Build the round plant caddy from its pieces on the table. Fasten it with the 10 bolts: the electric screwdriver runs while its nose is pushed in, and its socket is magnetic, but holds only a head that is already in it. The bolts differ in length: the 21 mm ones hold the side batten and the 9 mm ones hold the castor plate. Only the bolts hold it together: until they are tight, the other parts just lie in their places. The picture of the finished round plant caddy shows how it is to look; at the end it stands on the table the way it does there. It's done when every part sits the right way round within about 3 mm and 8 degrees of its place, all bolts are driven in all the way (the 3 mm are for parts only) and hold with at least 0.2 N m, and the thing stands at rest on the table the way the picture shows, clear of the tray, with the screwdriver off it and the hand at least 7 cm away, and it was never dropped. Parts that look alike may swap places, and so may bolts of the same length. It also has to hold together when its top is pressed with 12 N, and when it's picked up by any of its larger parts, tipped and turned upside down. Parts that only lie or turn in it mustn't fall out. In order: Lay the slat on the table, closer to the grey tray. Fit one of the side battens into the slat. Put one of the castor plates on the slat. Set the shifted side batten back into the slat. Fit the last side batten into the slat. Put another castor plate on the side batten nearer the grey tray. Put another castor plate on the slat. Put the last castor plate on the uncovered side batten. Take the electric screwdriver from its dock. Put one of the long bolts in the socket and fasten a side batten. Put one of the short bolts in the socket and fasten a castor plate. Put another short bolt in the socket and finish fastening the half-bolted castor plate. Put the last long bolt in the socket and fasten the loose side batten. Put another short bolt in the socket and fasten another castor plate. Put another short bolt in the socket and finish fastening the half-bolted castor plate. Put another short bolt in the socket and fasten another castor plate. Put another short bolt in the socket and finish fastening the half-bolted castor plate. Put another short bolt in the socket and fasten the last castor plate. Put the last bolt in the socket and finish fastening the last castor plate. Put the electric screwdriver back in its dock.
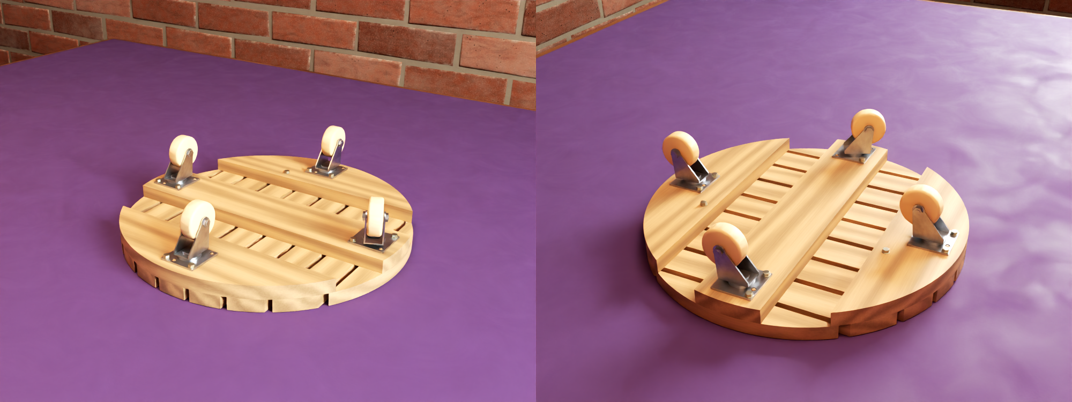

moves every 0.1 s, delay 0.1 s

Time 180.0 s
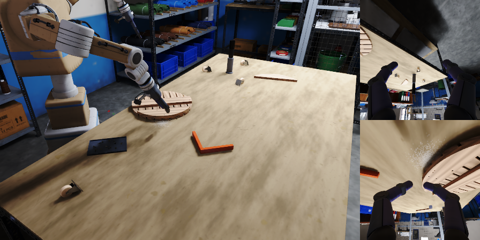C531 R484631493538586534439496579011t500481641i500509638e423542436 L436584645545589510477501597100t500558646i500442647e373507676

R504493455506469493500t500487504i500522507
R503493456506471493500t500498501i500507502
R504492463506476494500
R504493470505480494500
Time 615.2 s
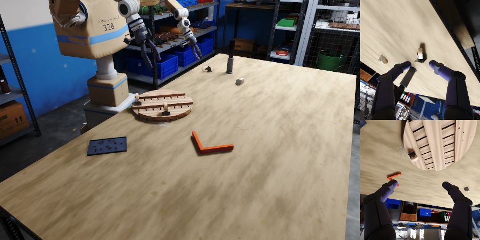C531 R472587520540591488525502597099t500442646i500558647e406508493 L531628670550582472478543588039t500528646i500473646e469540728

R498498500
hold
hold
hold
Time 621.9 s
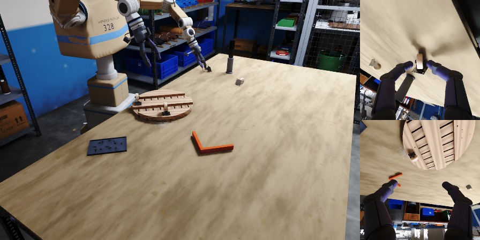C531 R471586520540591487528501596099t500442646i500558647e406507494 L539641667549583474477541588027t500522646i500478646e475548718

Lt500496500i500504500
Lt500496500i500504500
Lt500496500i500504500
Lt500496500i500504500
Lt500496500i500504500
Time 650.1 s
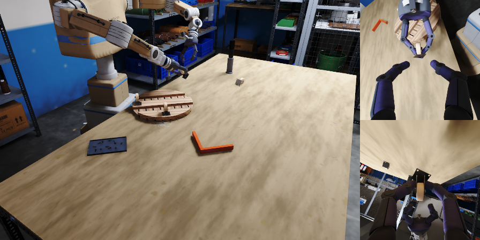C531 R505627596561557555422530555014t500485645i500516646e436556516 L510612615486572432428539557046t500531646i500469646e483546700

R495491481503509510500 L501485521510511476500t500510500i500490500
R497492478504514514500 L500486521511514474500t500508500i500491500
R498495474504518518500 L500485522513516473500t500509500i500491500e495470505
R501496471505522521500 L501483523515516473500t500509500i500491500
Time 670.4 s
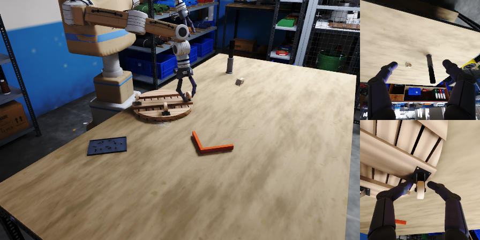C531 R508639540513597481581500559032t500476646i500524646e449549544 L516585661544589485530502595099t500558646i500442647e476507720

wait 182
Rt500499500
R497496500
R496493501t500498500i500502500
R496488501
R496483501t500497500i500504500
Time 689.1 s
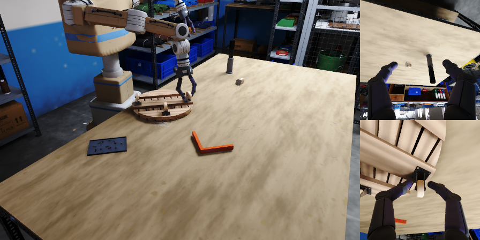C531 R508637540514597481581500559034t500474646i500525646e449548544 L516585661544589485530502595099t500558646i500442647e476507720

R495477501500499500500
R495473500500496500500t500497500i500503500e498479491
R494472494501491500500 Le501501498
R494475487502486499500
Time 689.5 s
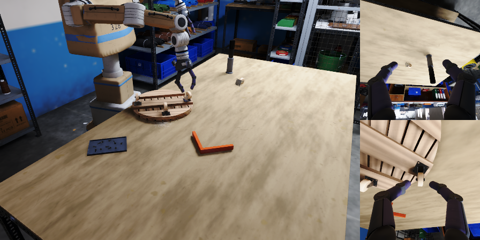C531 R507627541515597482578500563041t500471646i500528646e449541539 L516585662544589485530502595099t500558646i500442647e476508720

R496480479502478498500
R496488471502472498500
R498493466502469496500t500504499i500495499
R498498463501466494500t500507499i500489498
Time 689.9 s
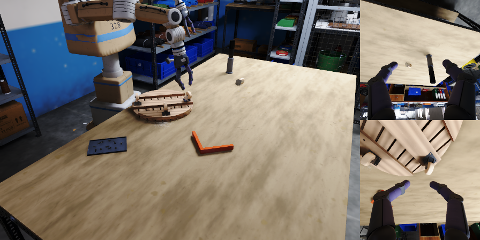C531 R507620531523597491550496586042t500470646i500529646e442533525 L516585661544589485530502595099t500558646i500442647e476507720

R497504462500464493500t500512497i500483495
R497507462499465492500t500498501i500503501
R496510463498466491500
R496511463498467490500
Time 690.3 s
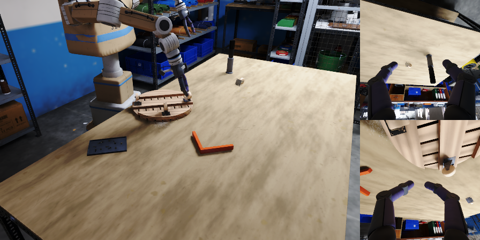C531 R508622515534594506499494600028t500476645i500520645e432534509 L516585661544589485530502595099t500558646i500442647e476507720

R496510470498472491500
R496509475498477491500
R497507483498484493500
R498504489498490496500
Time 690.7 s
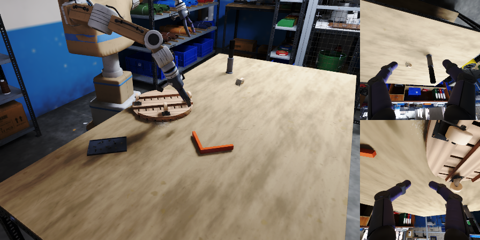C531 R507627503541589519460499592039t500472646i500527646e426539503 L516585661544589485530501595099t500558646i500442647e476507720

R498501496499495498500
hold
R499498501
hold
hold
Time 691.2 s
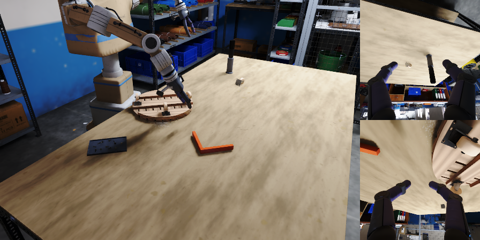C531 R507628501542588521454501589039t500472646i500527646e425541502 L516585661544589485530501595099t500558646i500442647e476507720

hold
B501504500
B504512500
B508522500
B511532500
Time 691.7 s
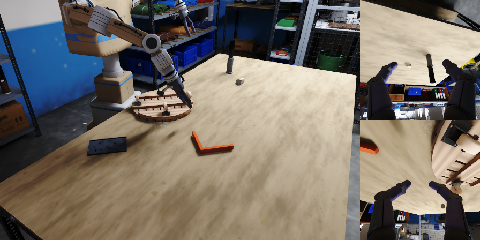C531 R508628503542588521454501589039t500472646i500527646e427541505 L517584662544588485530501595099t500558646i500442647e478507722

B514540500
B517547500
B519553500
B521559501
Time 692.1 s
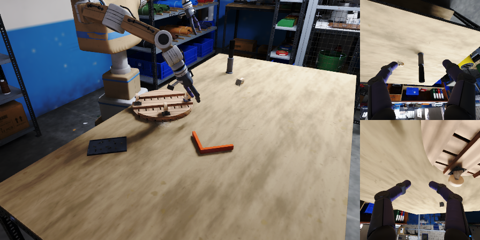C531 R519628518542588521454501589039t500472646i500527646e437541519 L528585678544589485530501596099t500558646i500442647e488507736

B522562501
B522561500
B522561500
B521560500
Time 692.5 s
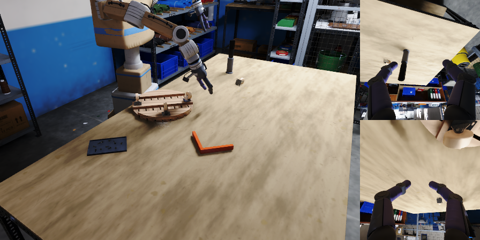C531 R536628541542589520454501589039t500472646i500527646e454541542 L545585701544589485530502596099t500558646i500442647e505507759

B519556500
B518552500
B515544501
B513536501
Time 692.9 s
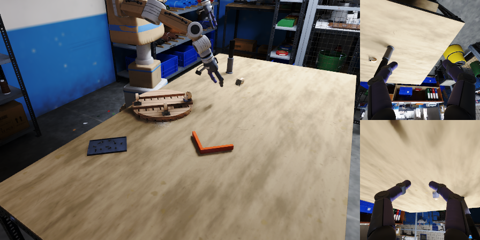C531 R551628562542589520454501589039t500472646i500527646e469541563 L560585722544589485530502595099t500558646i500442647e520507780

B510528500
B506518500
R497499499
B501501509
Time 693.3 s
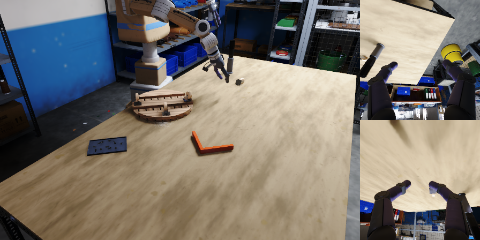C531 R559628573542589520454501589039t500472646i500527646e477541574 L568585733544589485529502596099t500558646i500442647e528507791

B500500525
B500500541
B500499553
B500499559
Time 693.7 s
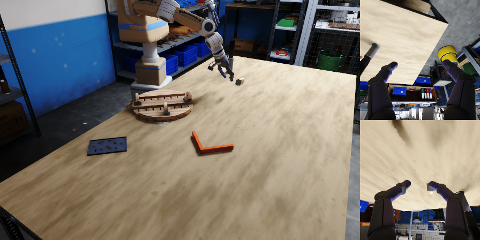C531 R568628581540588524448501585039t500472646i500527646e486541577 L565585741545589488523501597099t500558646i500442647e522507797

B500500556
B500500548
B500500534
B500500515
